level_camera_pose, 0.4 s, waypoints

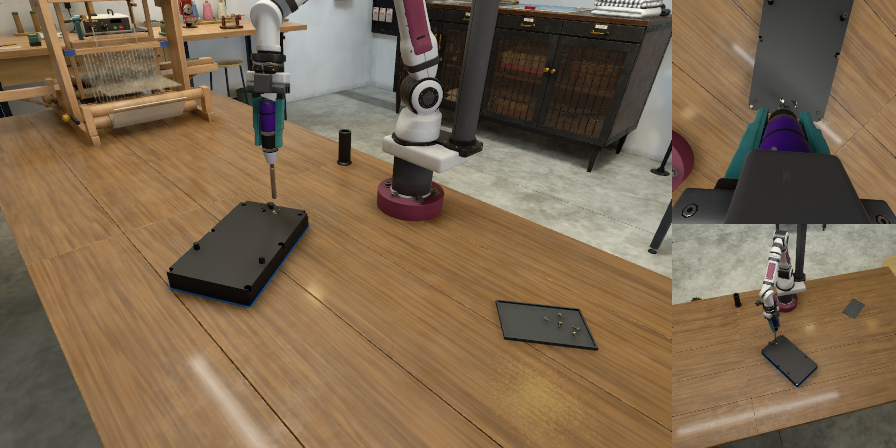R -140 321 873, -4 98 -21, -98 0 20, 34. Camera 538, 1 52 86, 100 -1 0
R465580468496598479402500520034

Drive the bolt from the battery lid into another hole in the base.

R465581468496598479402500519001
